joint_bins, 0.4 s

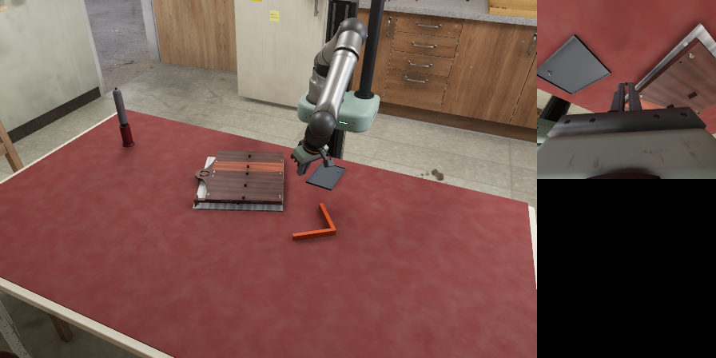R joints -31 51 -26 79 5 67 -50, 598 93 833, -18 -30 -94, 85 -53 0, 6. Torso joints 453. Base. Camera 1688 443 1616, -75 -32 -58, -40 92 0

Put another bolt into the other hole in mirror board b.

161 114 146 135 159 93 104 0 128 128 128 128
